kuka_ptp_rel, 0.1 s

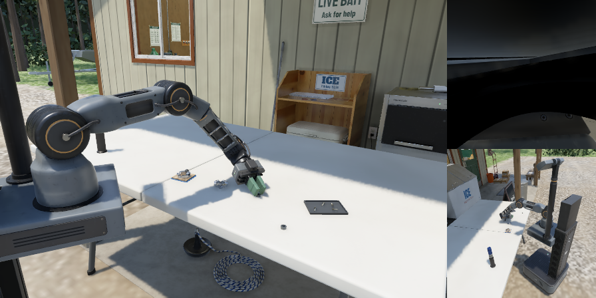R joints -19 75 61 -61 79 -43, 613 18 26, 7 -89 -46, 100 8 0, 15. Torso joints 480. Base. Camera 154 -773 475, 37 87 -32, 92 -39 0

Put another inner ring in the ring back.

PTP_REL {A1 0.11, A2 -0.29, A3 0.20, A4 0.47, A5 -0.44, A6 -0.40}
GRIP(13.0)
